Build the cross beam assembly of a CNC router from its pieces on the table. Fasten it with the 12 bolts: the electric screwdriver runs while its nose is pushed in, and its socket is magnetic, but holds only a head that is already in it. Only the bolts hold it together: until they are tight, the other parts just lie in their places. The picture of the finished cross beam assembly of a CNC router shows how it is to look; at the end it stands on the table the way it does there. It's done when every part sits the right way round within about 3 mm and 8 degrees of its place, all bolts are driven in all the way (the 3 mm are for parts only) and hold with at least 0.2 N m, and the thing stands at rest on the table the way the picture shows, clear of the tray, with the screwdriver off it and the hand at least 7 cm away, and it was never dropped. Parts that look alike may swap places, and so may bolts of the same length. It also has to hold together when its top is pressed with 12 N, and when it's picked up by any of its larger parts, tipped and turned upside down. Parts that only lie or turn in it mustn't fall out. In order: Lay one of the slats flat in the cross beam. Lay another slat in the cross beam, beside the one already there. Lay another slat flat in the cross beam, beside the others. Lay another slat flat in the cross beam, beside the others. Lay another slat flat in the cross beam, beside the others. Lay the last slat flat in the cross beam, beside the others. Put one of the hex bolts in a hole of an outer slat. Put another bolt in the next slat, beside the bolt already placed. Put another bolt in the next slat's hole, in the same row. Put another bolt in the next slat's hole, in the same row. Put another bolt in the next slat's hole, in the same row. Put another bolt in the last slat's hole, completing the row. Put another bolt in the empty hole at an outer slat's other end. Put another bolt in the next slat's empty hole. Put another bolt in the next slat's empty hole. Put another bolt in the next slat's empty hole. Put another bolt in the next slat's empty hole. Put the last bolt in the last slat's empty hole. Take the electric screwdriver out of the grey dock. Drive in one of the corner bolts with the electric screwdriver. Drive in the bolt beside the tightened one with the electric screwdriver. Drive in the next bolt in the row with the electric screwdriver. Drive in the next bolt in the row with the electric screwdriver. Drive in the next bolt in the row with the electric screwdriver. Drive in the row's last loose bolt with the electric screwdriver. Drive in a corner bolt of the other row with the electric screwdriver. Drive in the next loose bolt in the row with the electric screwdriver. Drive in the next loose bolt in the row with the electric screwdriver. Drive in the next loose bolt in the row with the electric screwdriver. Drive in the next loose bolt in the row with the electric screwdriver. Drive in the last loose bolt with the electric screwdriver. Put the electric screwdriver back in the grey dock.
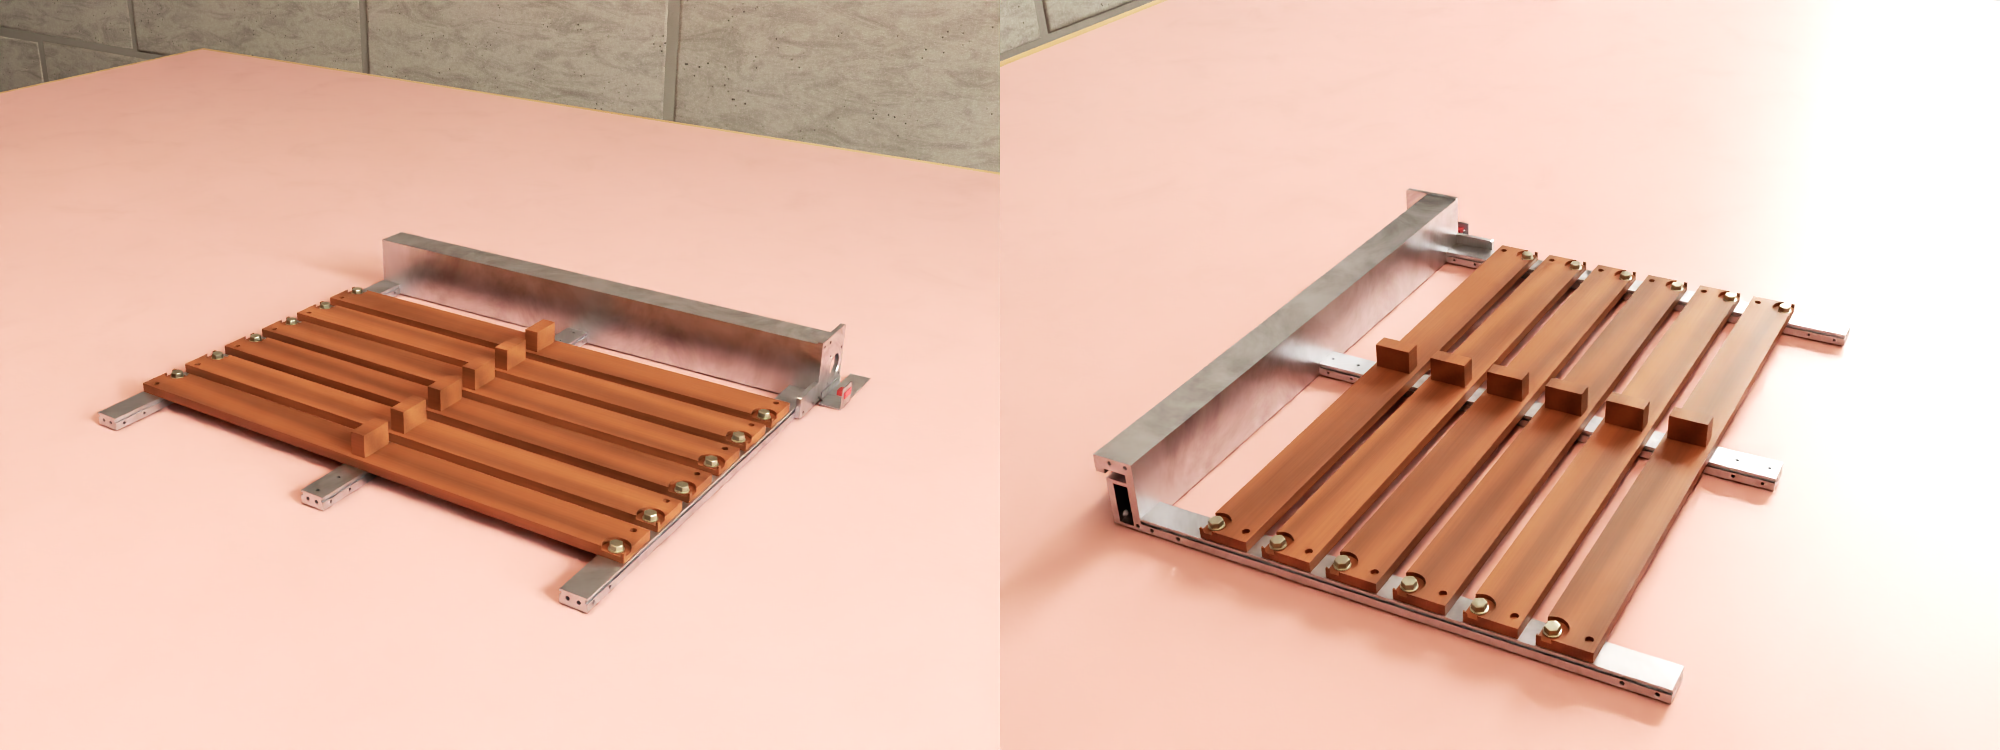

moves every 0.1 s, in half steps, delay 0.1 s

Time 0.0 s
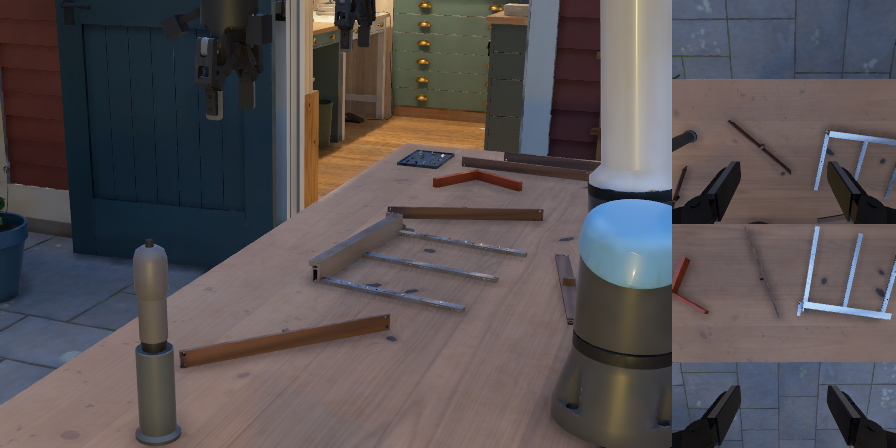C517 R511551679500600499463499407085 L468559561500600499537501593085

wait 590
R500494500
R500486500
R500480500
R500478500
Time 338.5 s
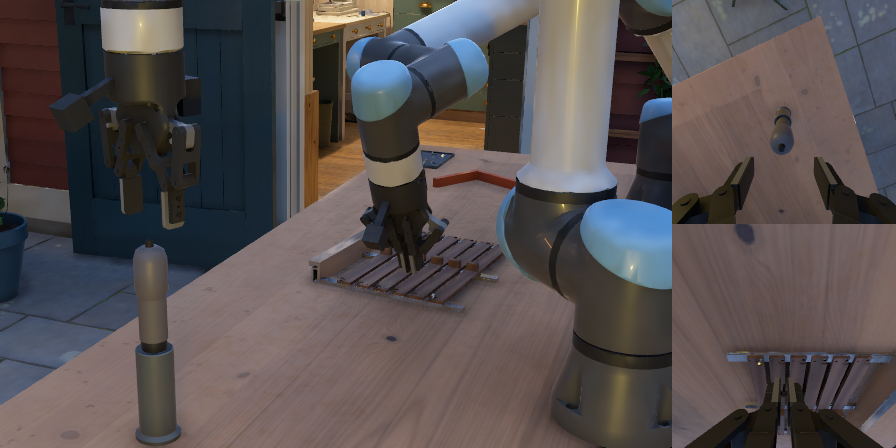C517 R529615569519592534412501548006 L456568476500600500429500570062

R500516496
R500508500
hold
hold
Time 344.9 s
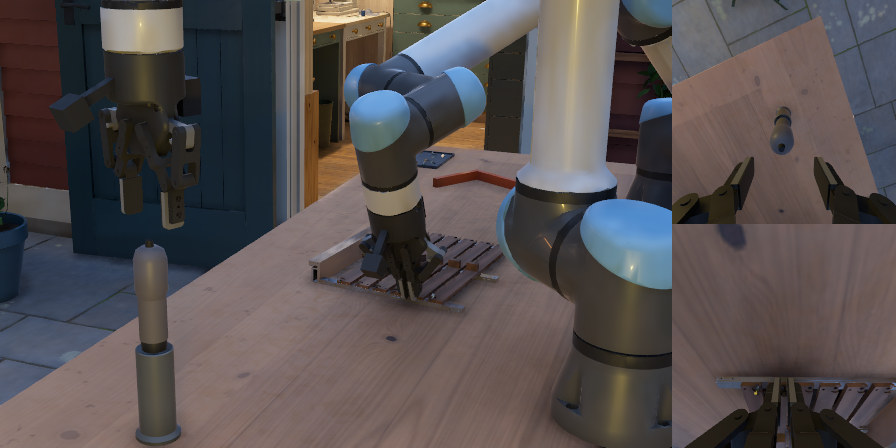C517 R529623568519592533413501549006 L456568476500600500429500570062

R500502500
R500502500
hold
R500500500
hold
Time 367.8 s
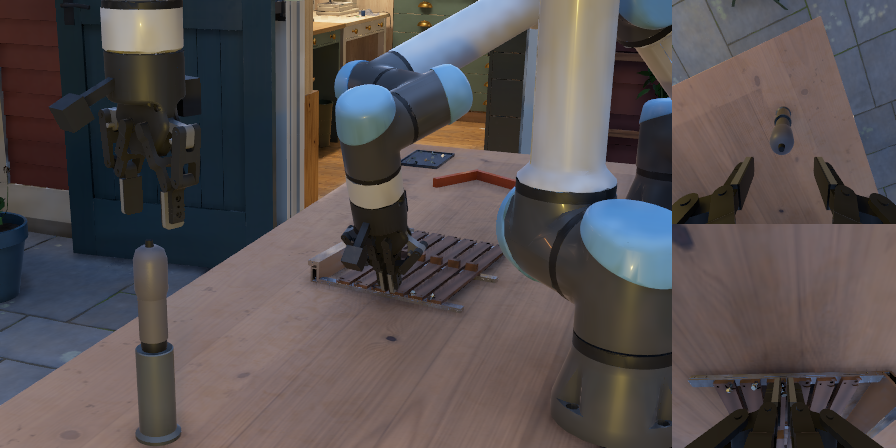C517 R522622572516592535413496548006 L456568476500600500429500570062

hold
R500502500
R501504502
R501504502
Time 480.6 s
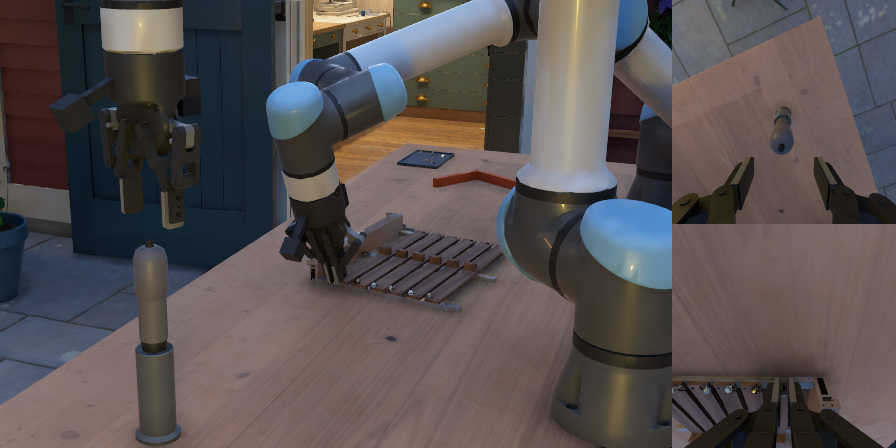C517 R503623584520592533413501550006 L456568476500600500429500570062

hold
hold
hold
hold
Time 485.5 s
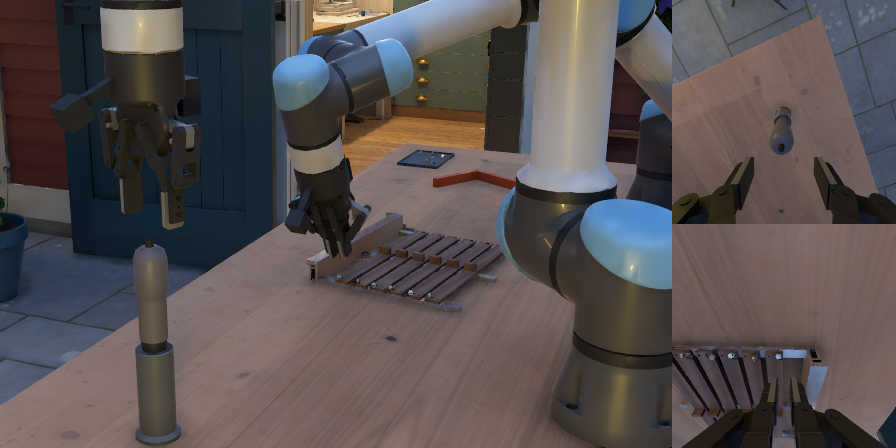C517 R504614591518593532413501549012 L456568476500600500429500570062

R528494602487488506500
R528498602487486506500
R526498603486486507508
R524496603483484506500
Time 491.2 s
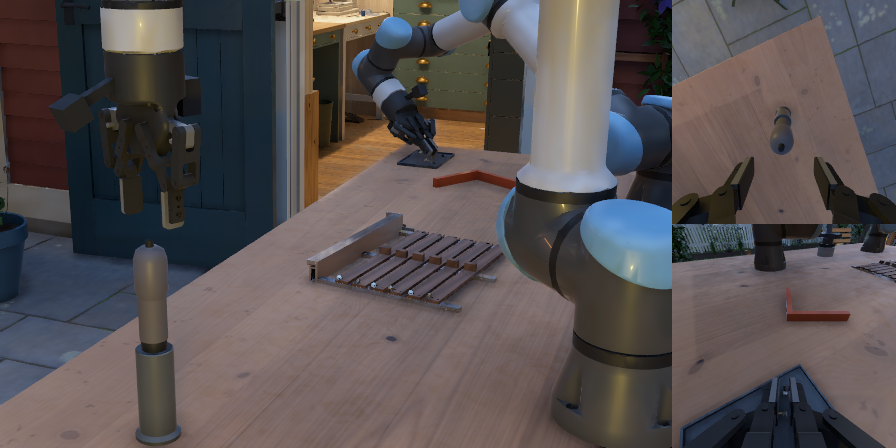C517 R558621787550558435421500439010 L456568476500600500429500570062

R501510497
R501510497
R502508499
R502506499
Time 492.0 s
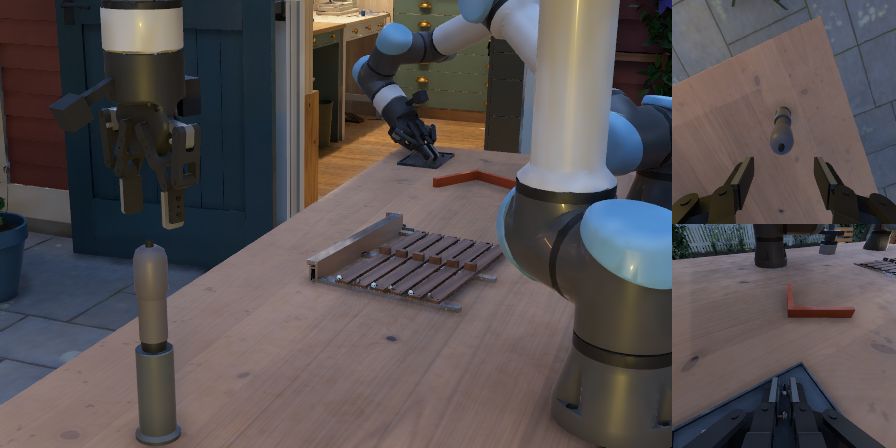C517 R559624786550558436421500438010 L456568476500600500429500570062

R502504499
R502506499
R500500500
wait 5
R500500500500500500495
R500500500500500500495
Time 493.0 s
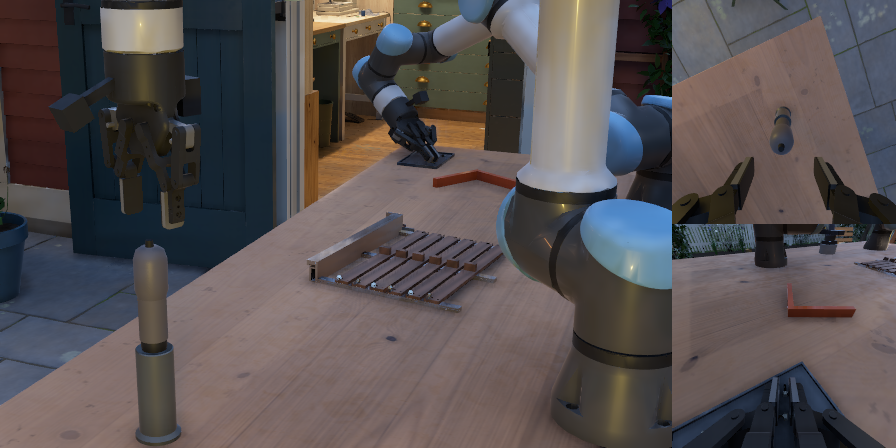C517 R559624786550558436421500438010 L456568476500600500429500570062

hold
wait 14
R500496500
R497488499
R497480499
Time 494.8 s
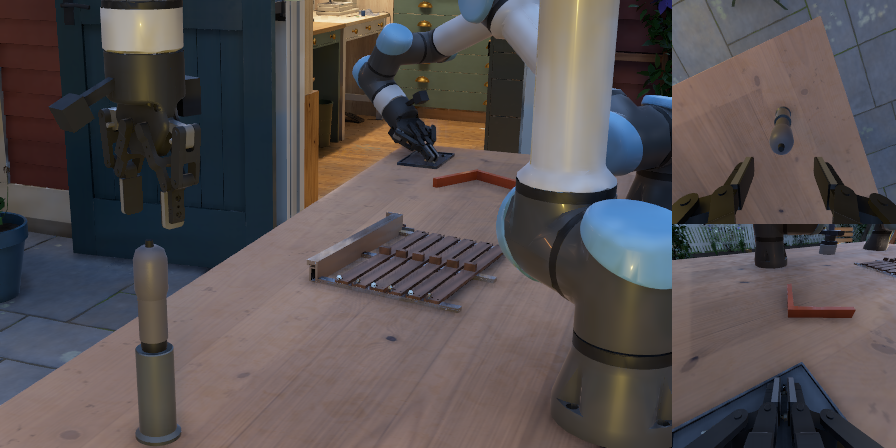C517 R559624786550558436421500438006 L456568476500600500429500570062

R500478500
R503468492500498500500
R503456474501496502500
R504454447507490506500
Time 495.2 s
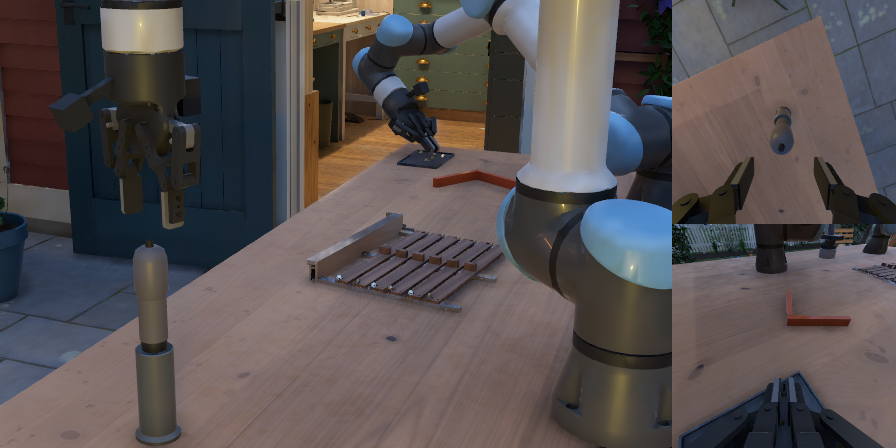C517 R559618784551558436422500438006 L456568476500600500429500570062

R508464419511482508500
R509478403512474512500
R510490400514470516500
R510494400516468519500
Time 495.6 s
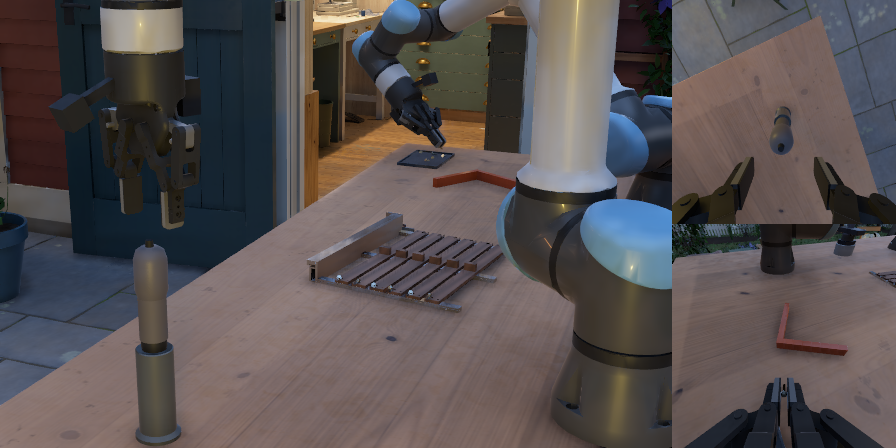C517 R561612764555567451434499425006 L456568476500600500429500570062

R509494403517466521500
R510494405515462522500
R510496400514460524500
R510498400513460527500
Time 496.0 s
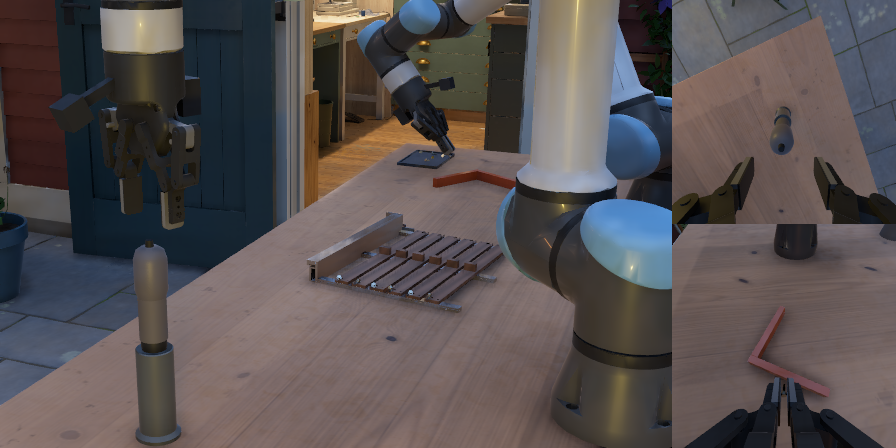C517 R563611745555579471454499411006 L456568476500600500429500570062

R509498401512458530500
R509498403508458532500
R510500405506456531500
R509500403504456531500
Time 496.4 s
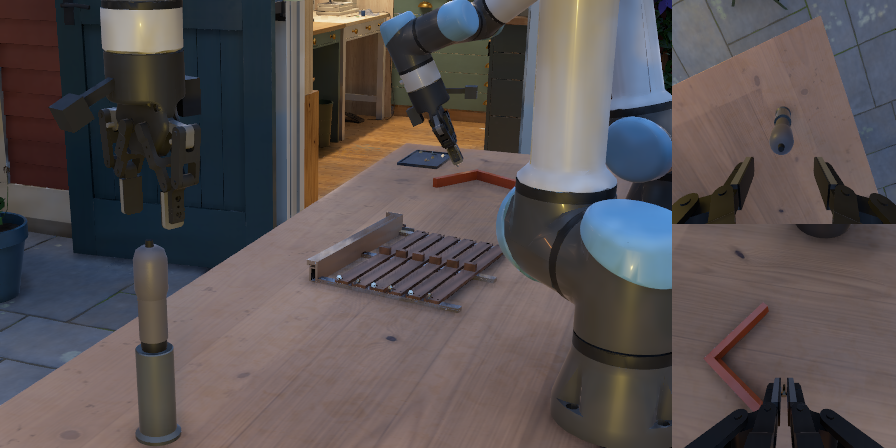C517 R566611724542591493485499401006 L456568476500600500429500570062

R508500399500456533500
R509498396496454535500
R512500399493454532500
R512500399490456531500
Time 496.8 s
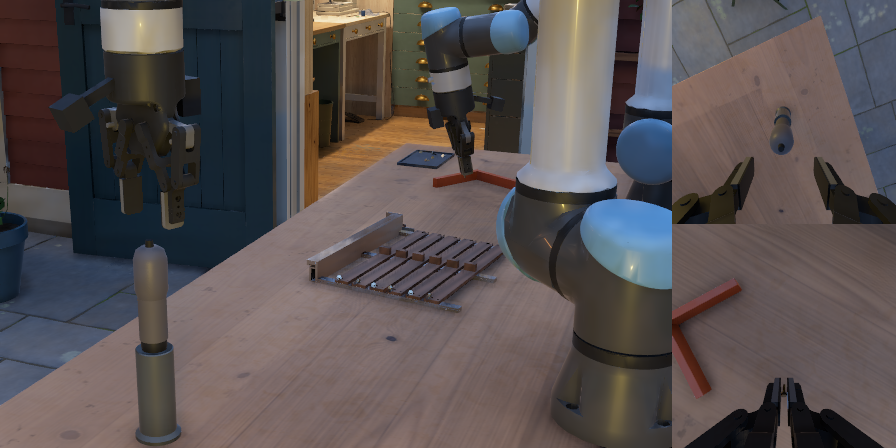C517 R568611702519598503519500402006 L456568476500600500429500570062

R510500398489458529500
R508498395487458528500
R508498395484458527500
R511498396482460524500
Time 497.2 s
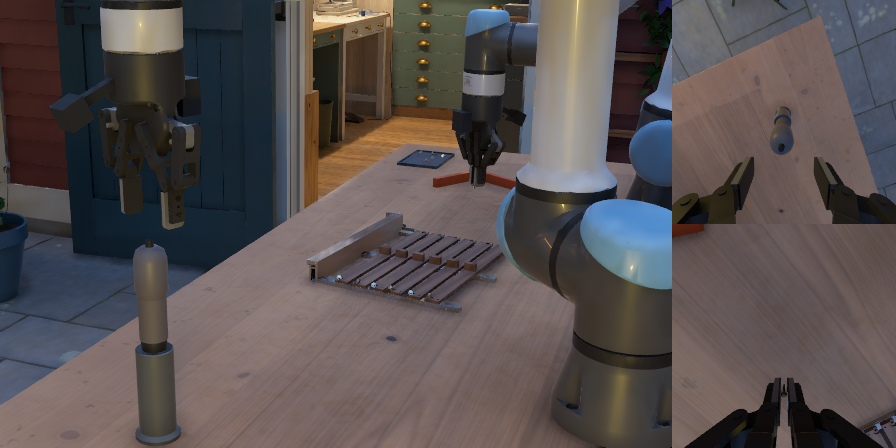C517 R570611679497600499550500413006 L456568476500600500429500570062

R512498395482462522500
R511498396481464520500
R511500396479464517500
R510504400480468514500
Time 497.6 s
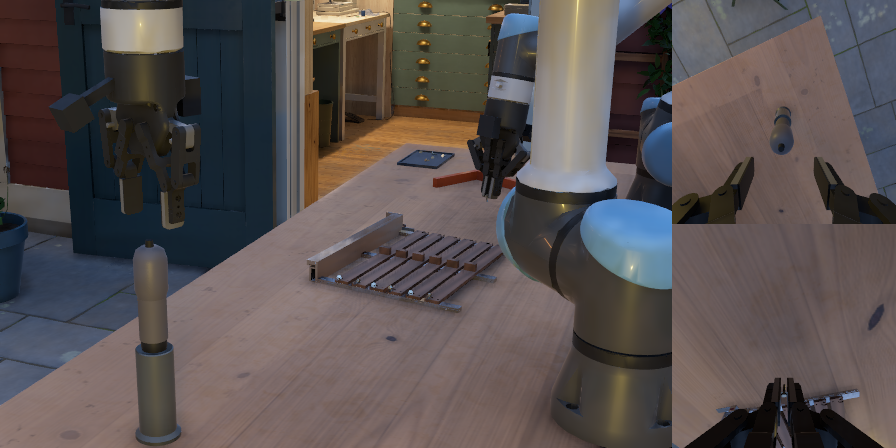C517 R573611657484597484572501431006 L456568476500600500429500570062

R509506401481472511500
R508508410482478509500
R508512423486482507500
R506518442489488505500
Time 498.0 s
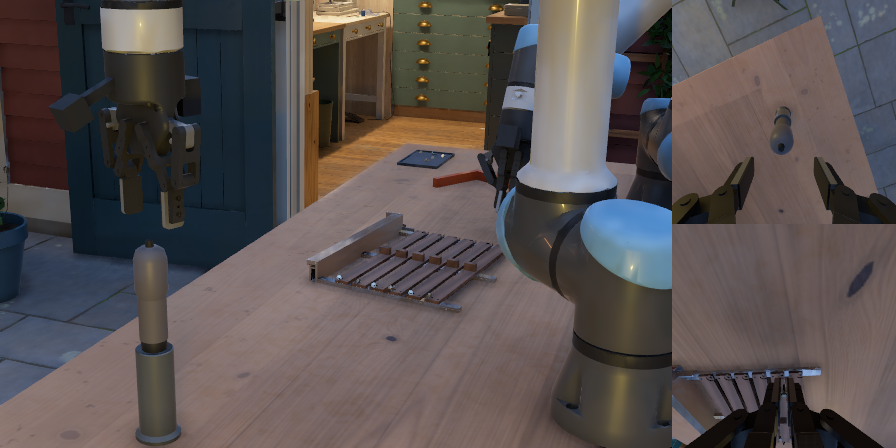C517 R575612637480593470584500446006 L456568476500600500429500570062

R500526462
R497526479496498500500
R498520490
R497510499
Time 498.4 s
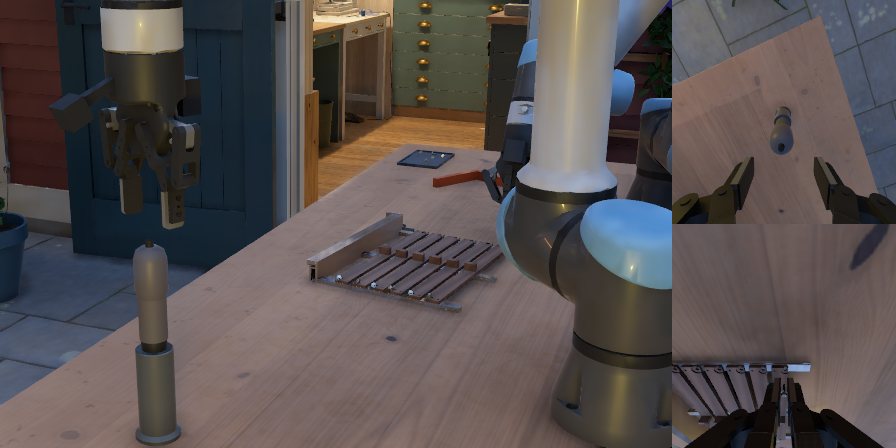C517 R576617629481592466587500451006 L456568476500600500429500570062

R498504501
hold
hold
hold
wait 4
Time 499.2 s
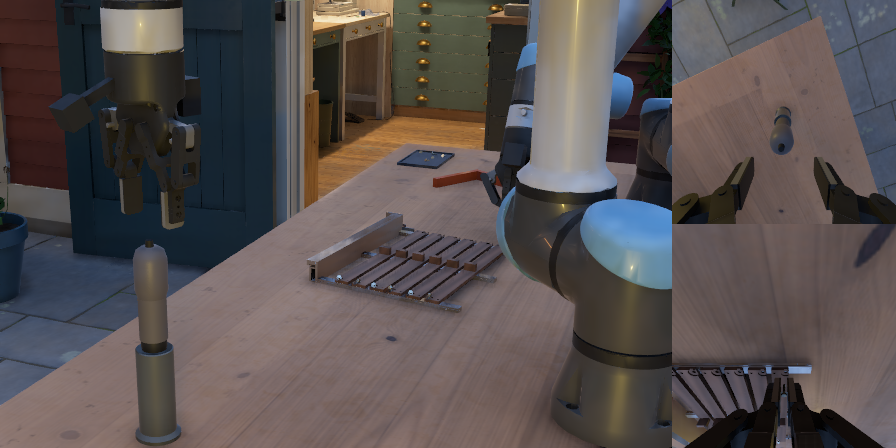C517 R576618629480592465587500450006 L456568476500600500429500570062

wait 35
R500502500
R502504499
R502508499
R500510500
R500510500
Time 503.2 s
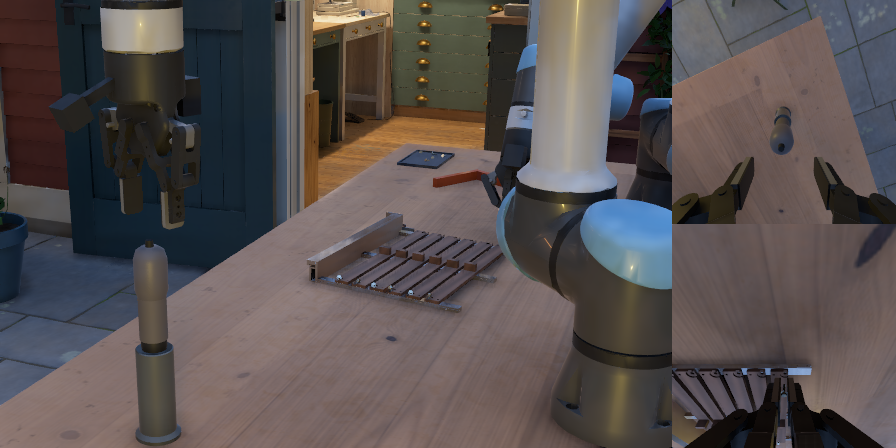C517 R576619629480592465587500450006 L456568476500600500429500570062

R500510500
R500510500
R500508500
R500504500
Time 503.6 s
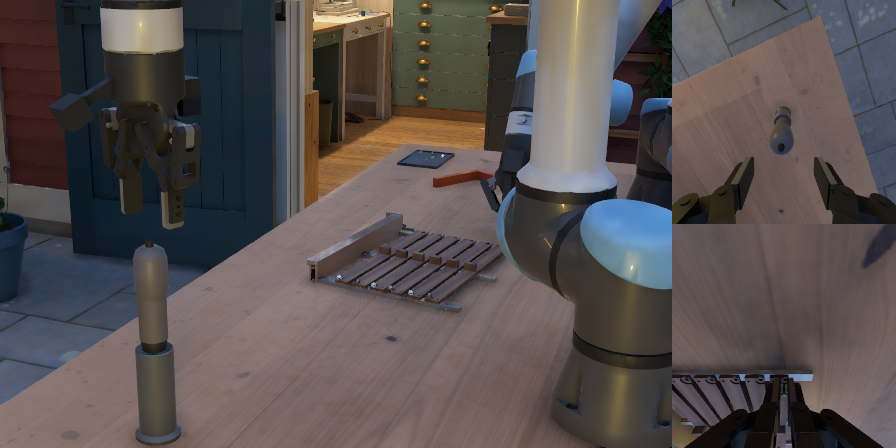C517 R576621629481592465587500450006 L456568476500600500429500570062

R502504499
R500504500
R500504500
hold
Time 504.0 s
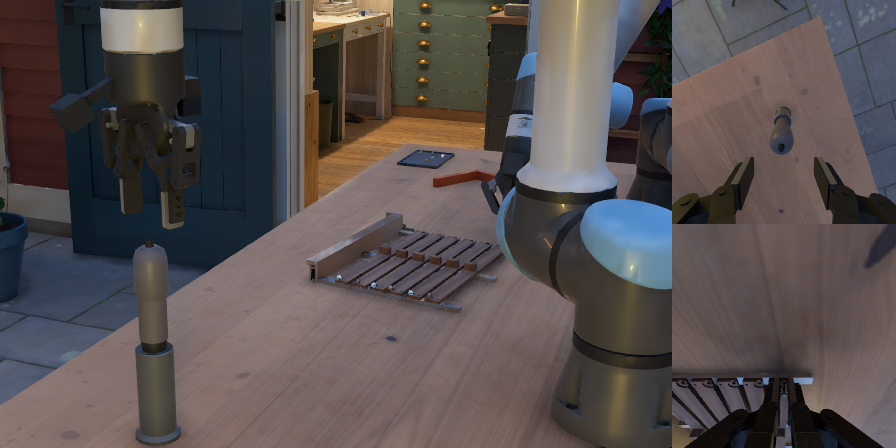C517 R576622629481592465587500450006 L456568476500600500429500570062

R500502500
R500504500
hold
R500504500
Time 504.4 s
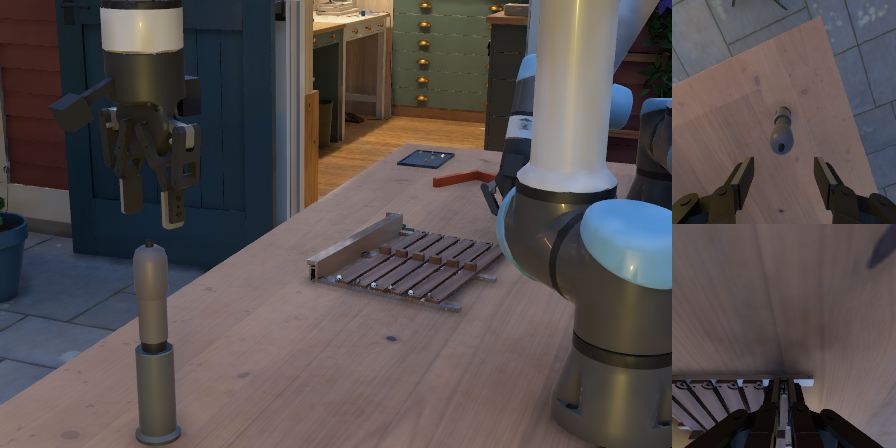C517 R576623629480592465587500450006 L456568476500600500429500570062

hold
R502504499
hold
R500500500
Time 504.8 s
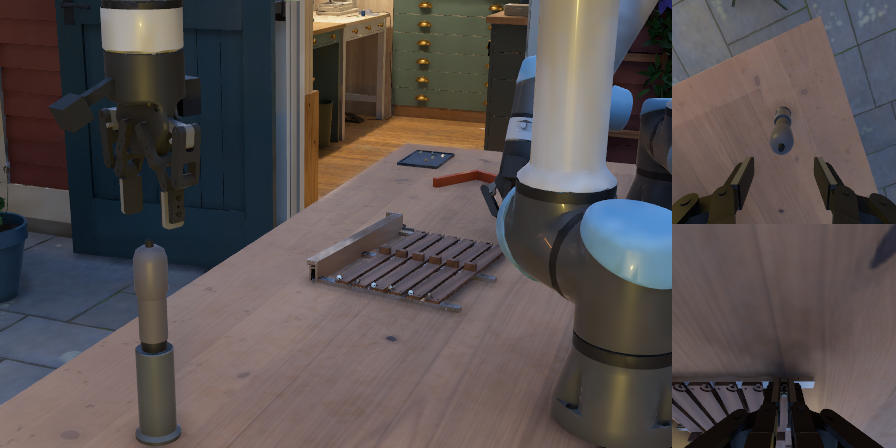C517 R576623629480592465587500450006 L456568476500600500429500570062

hold
hold
hold
hold
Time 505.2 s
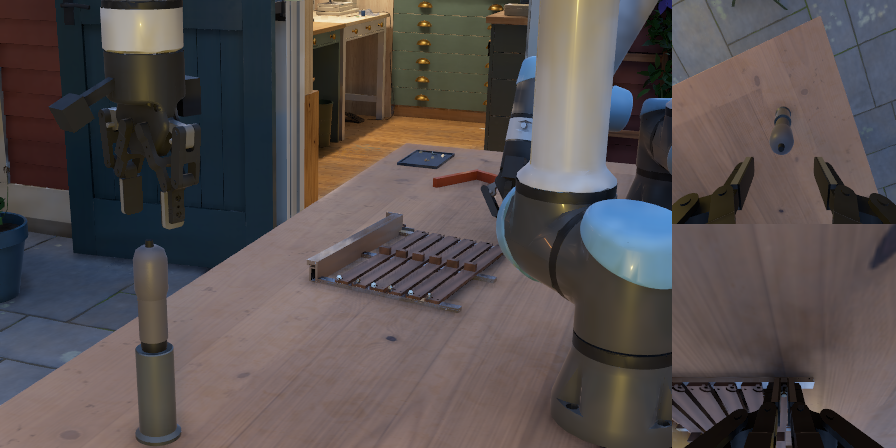C517 R576623629480592465587500450006 L456568476500600500429500570062

hold
hold
hold
hold
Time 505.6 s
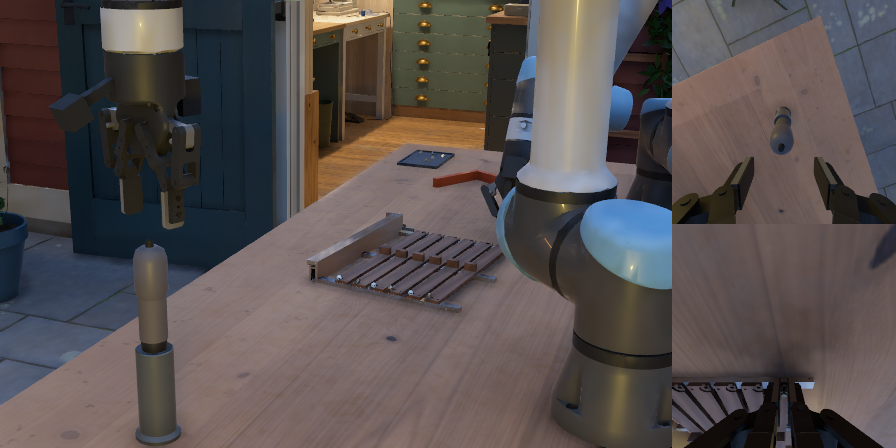C517 R576623629480592465587500450006 L456568476500600500429500570062

hold
hold
hold
hold
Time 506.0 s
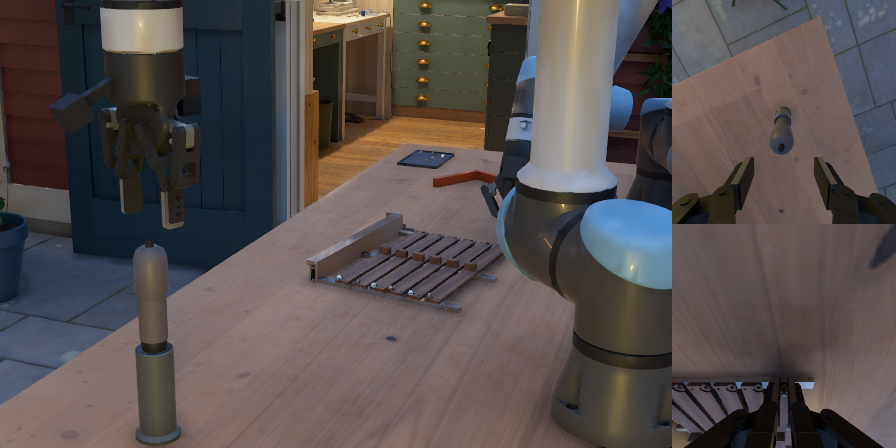C517 R576623629480592465587500450006 L456568476500600500429500570062

R500500500500500500506
hold
hold
hold
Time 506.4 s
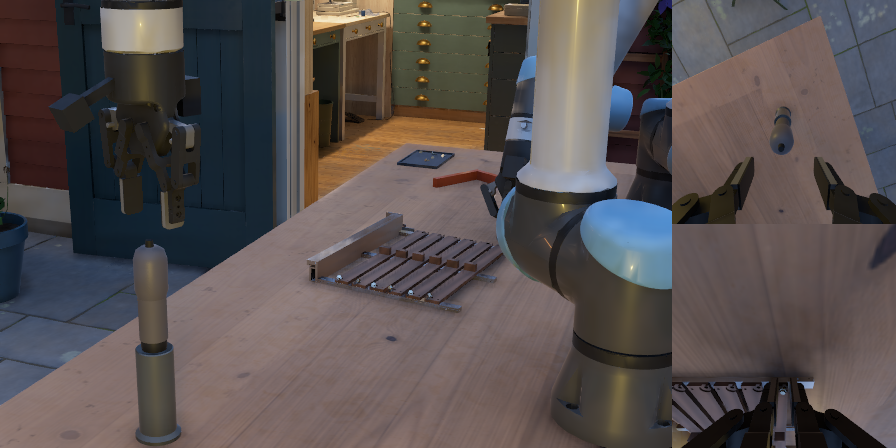C517 R576623629480592465587500450013 L456568476500600500429500570062

hold
R500492500
R500486500
R499480498
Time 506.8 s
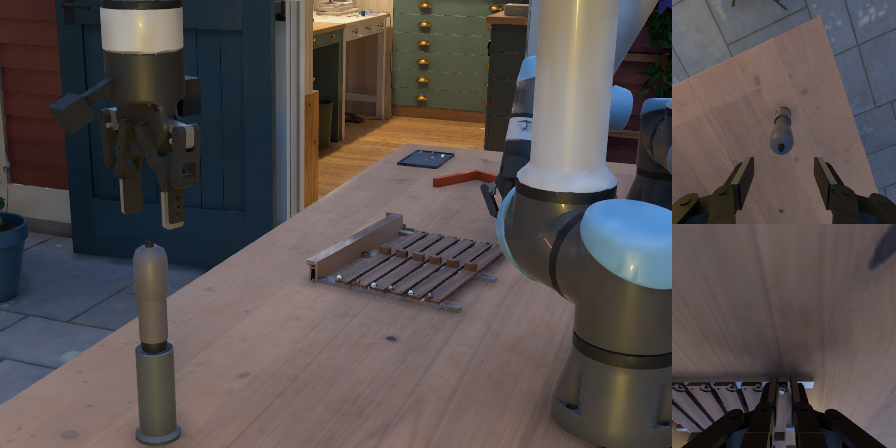C517 R576623629480592465587500450012 L456568476500600500429500570062

R499476503
R498466519502500499500
R495460542504502498500
R492466568508504494500
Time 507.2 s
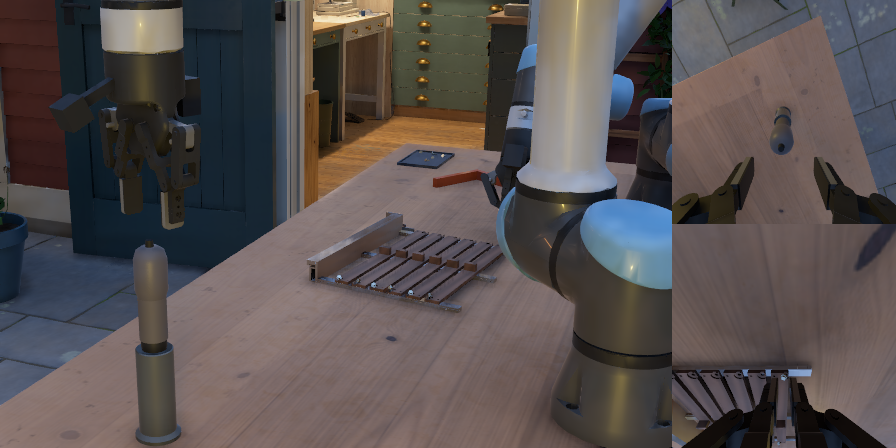C517 R576616632480592466587500450012 L456568476500600500429500570062

R492478590514504491500
R490488602517506490500
R492496605521506488508
R491498608522508485500
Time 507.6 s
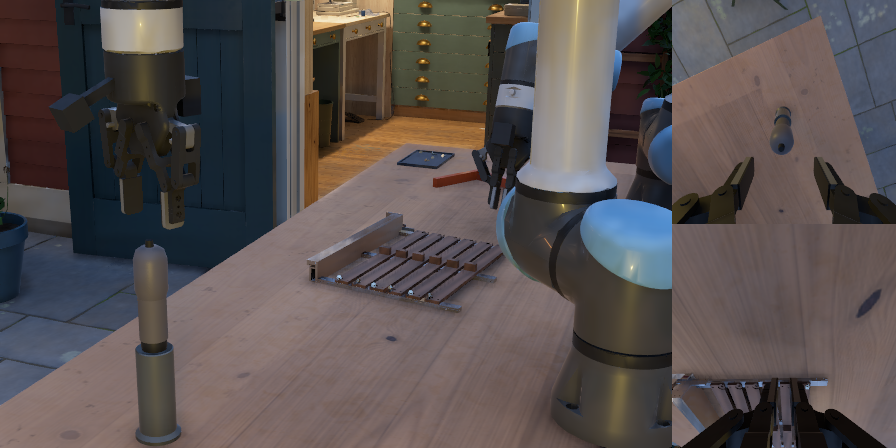C517 R574612651484596475585500447012 L456568476500600500429500570062

R492498605522508485500
R491500604524508484500
R491504604525508484500
R489504604526510481500
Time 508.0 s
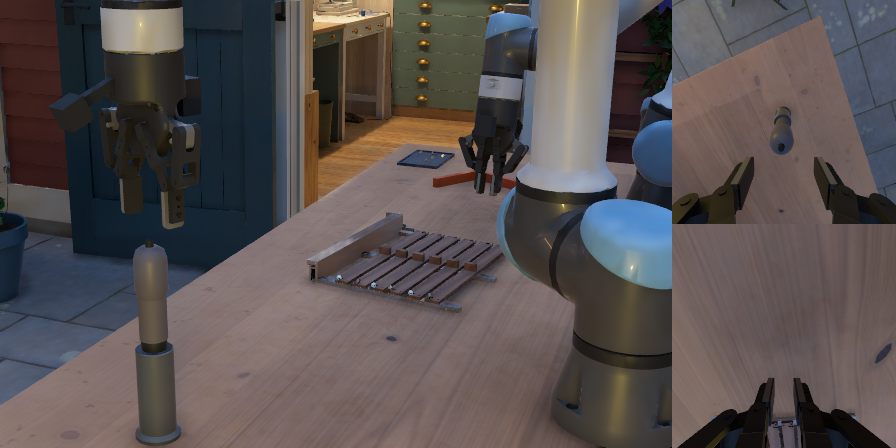C517 R572612671492599489582500442020 L456568476500600500429500570062

R488504605526510481500
R489504607526510481500
R489504609528510480500
R490502606527510478500
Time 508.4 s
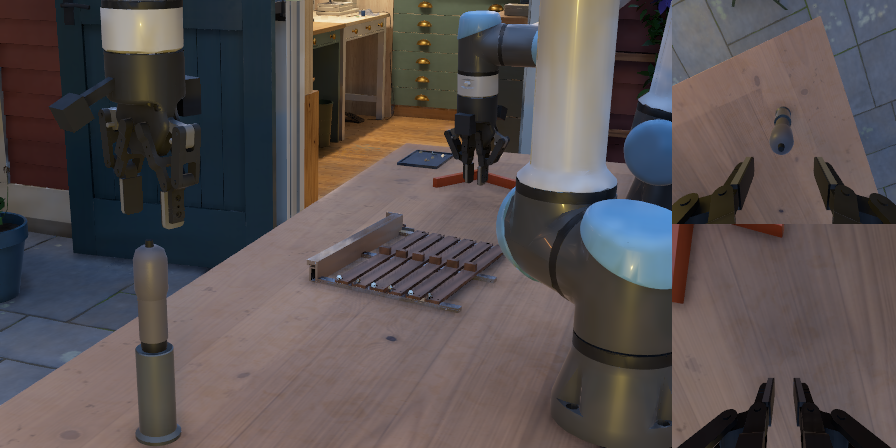C517 R570612694506600506577500437020 L456568476500600500429500570062

R489502604527510476500
R489502604527510476500
R489504604526510479500
R489502604526510479500
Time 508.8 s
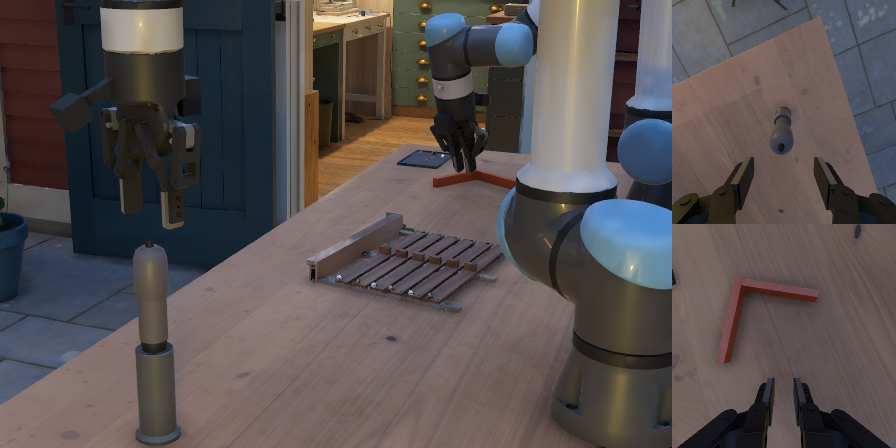C517 R568613719525594524572499430020 L456568476500600500429500570062

R489502604525510477500
R492502605522510476500
R492504605522508476500
R490502606521508479500
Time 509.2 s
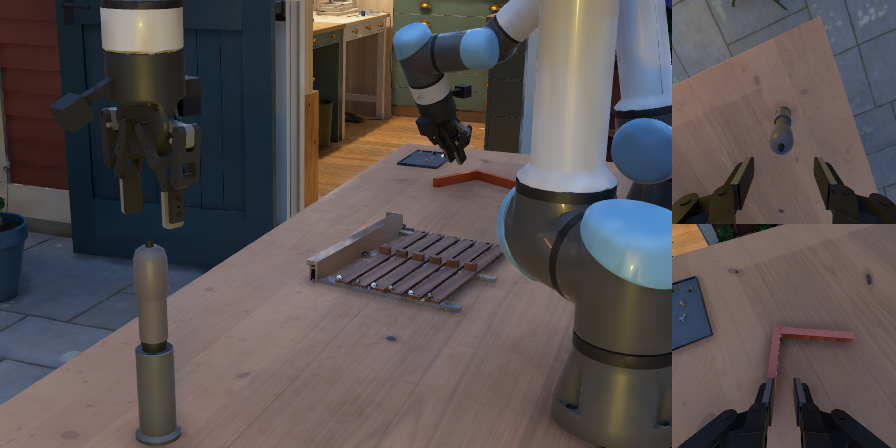C517 R566613739540585535567499425020 L456568476500600500429500570062

R490500606521508479500
R491498608518508478500
R490500606517506481500
R491502604516506483500
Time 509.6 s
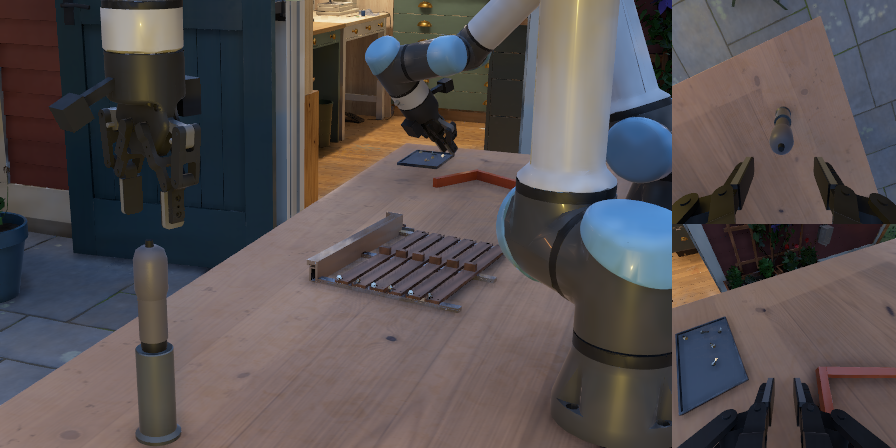C517 R564613761555572542561499421020 L456568476500600500429500570062

R492508596513506485500
R493512583509504487500
R491516566508502489500
R493524545
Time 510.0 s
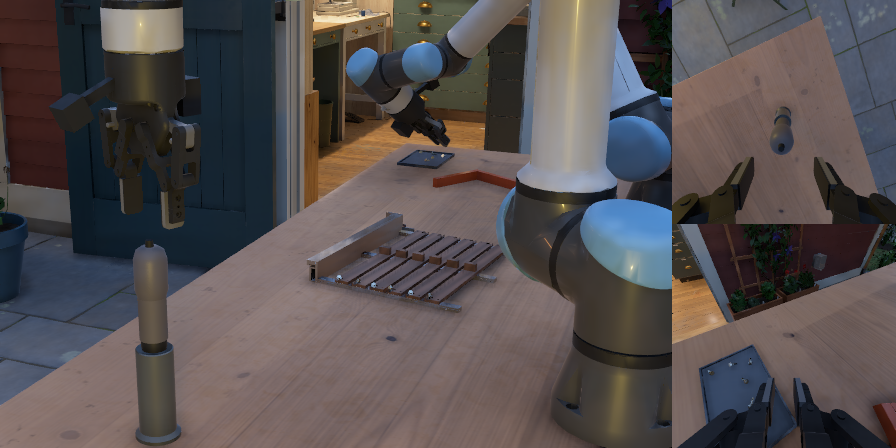C517 R563614782565562545557499418020 L456568476500600500429500570062

R495530531505500496500
R499526516
R500520504
hold
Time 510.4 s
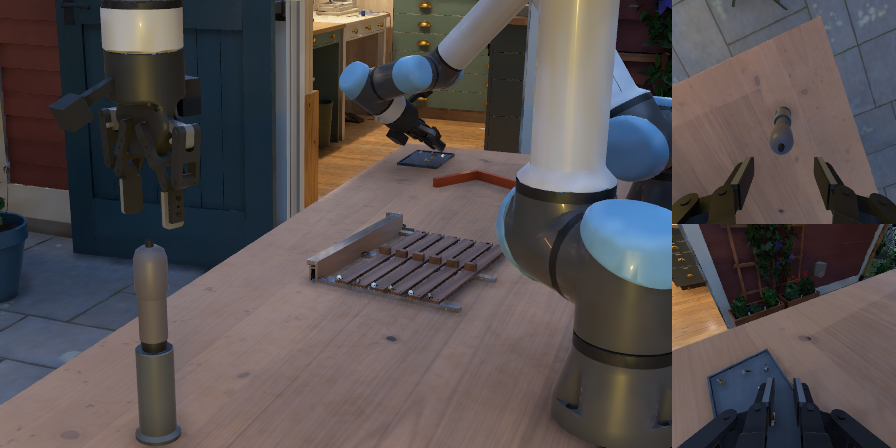C517 R562619789567558546557499418020 L456568476500600500429500570062

hold
hold
hold
hold
hold
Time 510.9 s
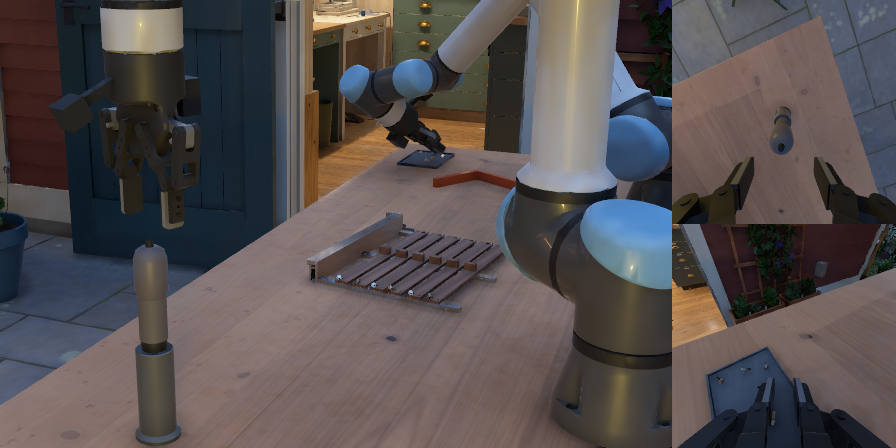C517 R562620789567558546557500418020 L456568476500600500429500570062

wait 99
R496500500
R490502498
R480502496500502500500
R472500493500506500500
R472500491
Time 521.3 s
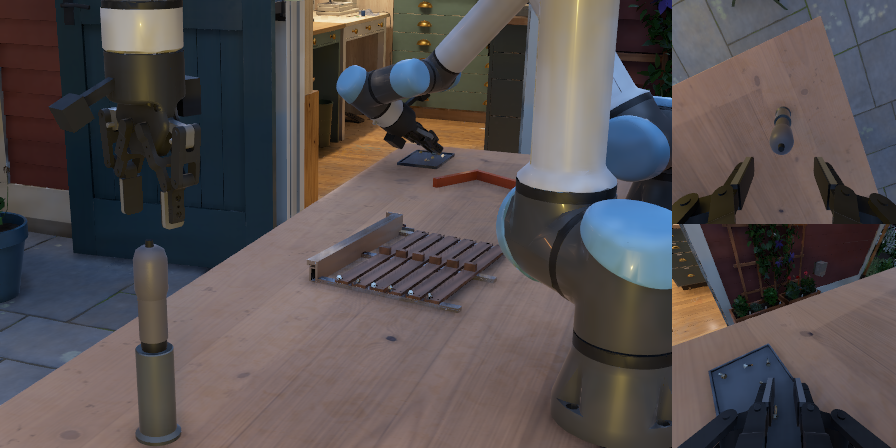C517 R560620789567558546557500418020 L456568476500600500429500570062

R475500494500504500500
R483500497
R493500499
R497500499
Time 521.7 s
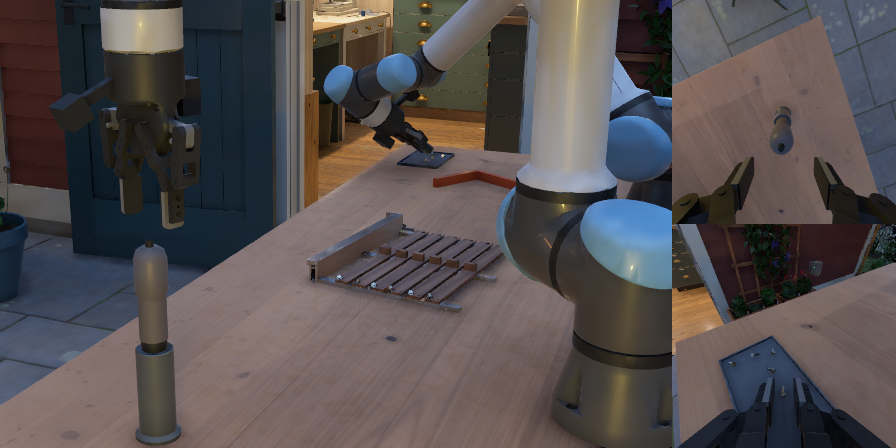C517 R554620788569558544554500416020 L456568476500600500429500570062

hold
hold
hold
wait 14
R500500500500500500490
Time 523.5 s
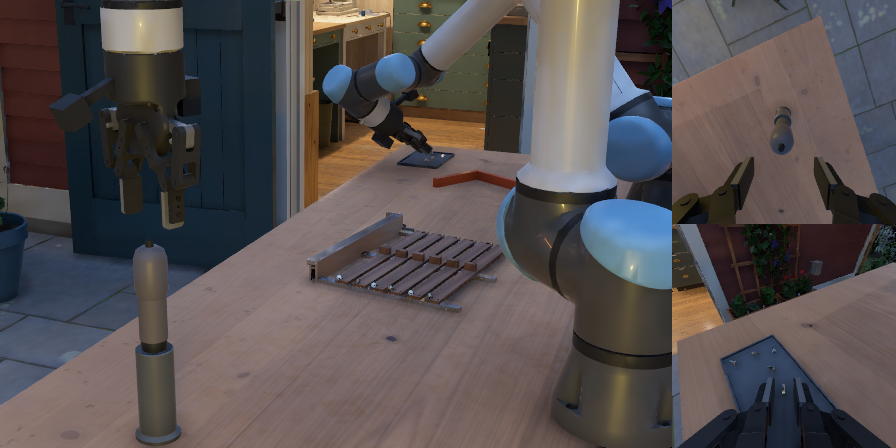C517 R554620788569558544554500416020 L456568476500600500429500570062

R503504501
R503508501
R504510503500502500500
R502510504
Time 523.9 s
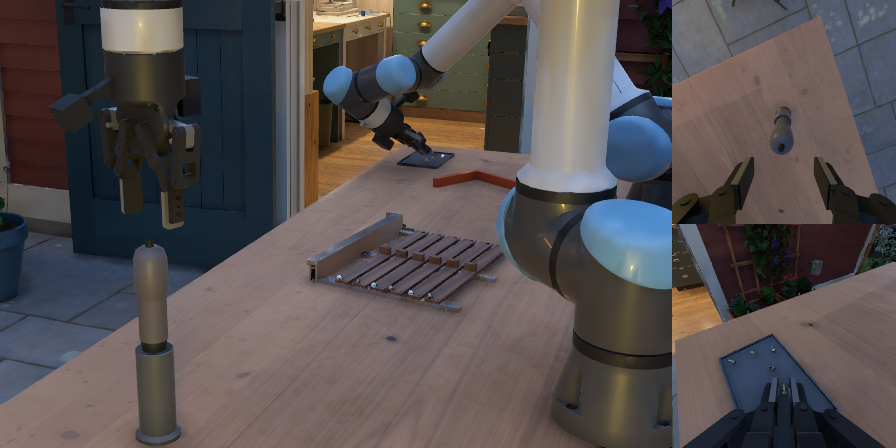C517 R554621788569558544554500416010 L456568476500600500429500570062

R502510504
R501510502
R503508501
R503506501
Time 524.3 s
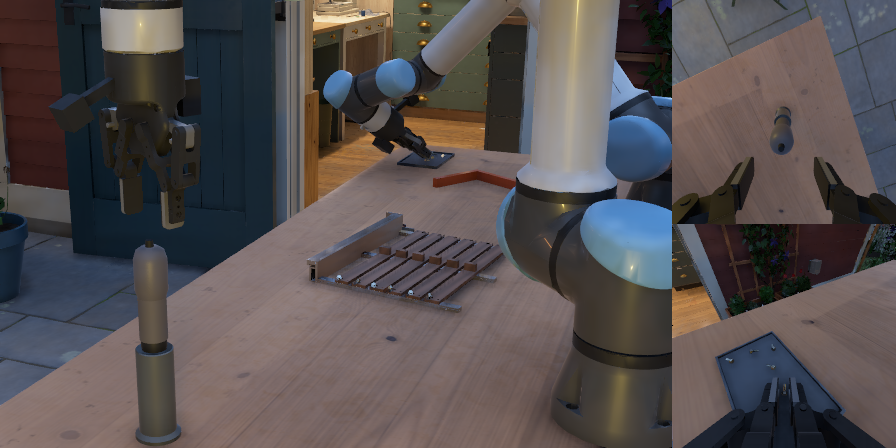C517 R555623788569558543553500415010 L456568476500600500429500570062

R503506501
R503506501
hold
R501504502
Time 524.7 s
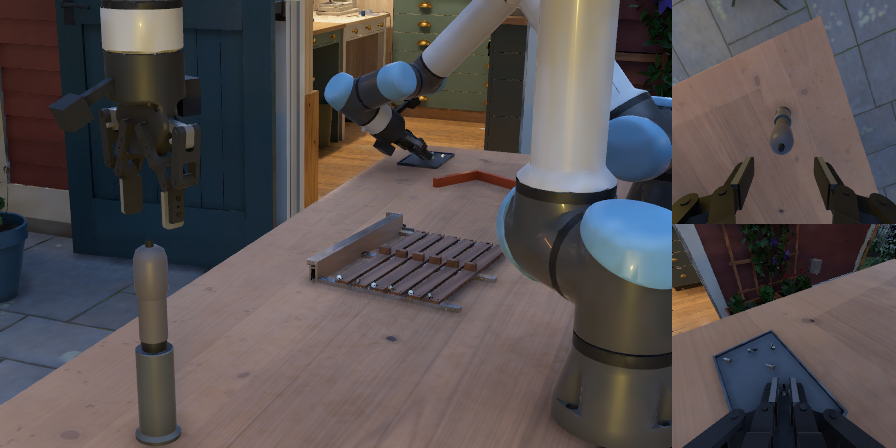C517 R555624789569558543553500415011 L456568476500600500429500570062

hold
R500500500
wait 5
R500500500500500500495
R500500500500502500495
R500500500500502500495
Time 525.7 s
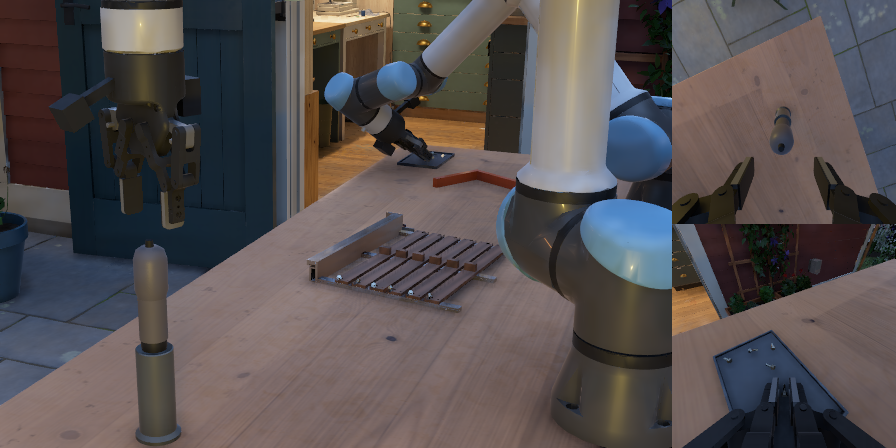C517 R555624789569558543553500415010 L456568476500600500429500570062

hold
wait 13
R500496500
R500490500
R500482500
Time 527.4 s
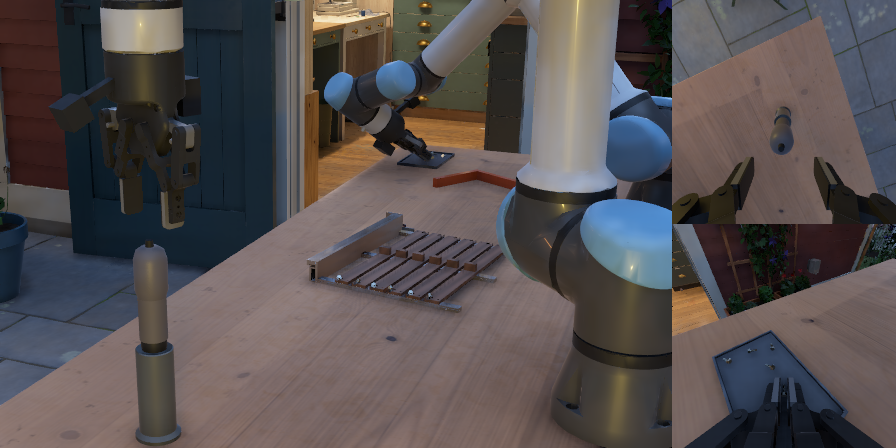C517 R555624789569558543552500415006 L456568476500600500429500570062

R500478500
R500470491498498501500
R503460474497498504500
R505456449496498506500
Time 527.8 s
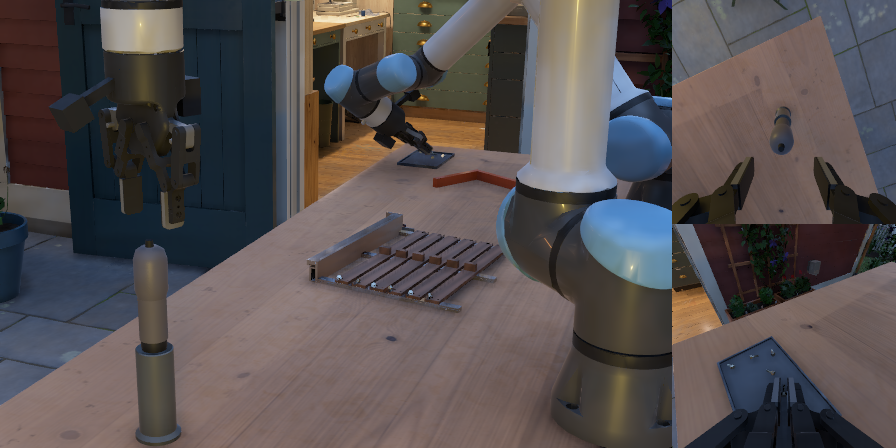C517 R555619788569558543553500415006 L456568476500600500429500570062

R508464419494496511500
R510478398490494516500
R509488392486492518500
R510498394484492518500
